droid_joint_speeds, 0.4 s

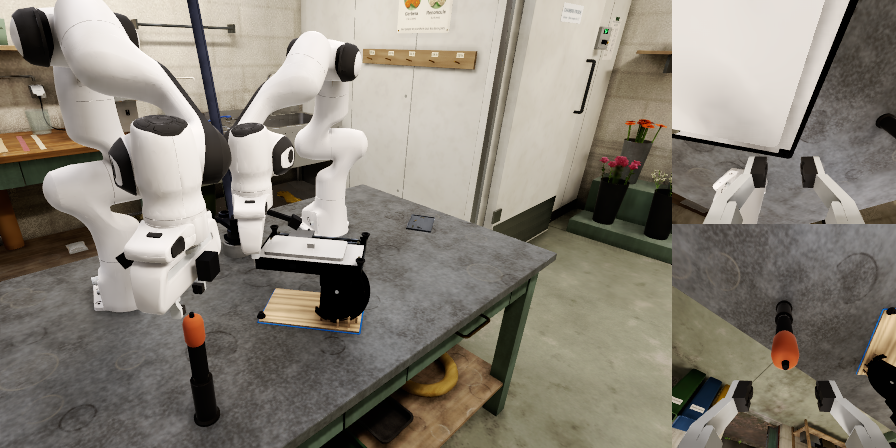R joints 1 -4 -2 133 0 50 -41, 563 -368 270, 1 0 -100, -64 76 0, 56. L joints 40 17 18 117 -7 48 -63, 380 -139 210, 0 0 -100, 82 -57 0, 30. Camera 1133 -550 649, -69 60 -41, 65 76 2

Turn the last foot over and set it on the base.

[0.02, -0.02, 0.03, 0.00, 0.08, 0.13, 0.31, 0.53, -0.01, -0.04, 0.01, -0.01, 0.02, 0.05, -0.01, 0.63]
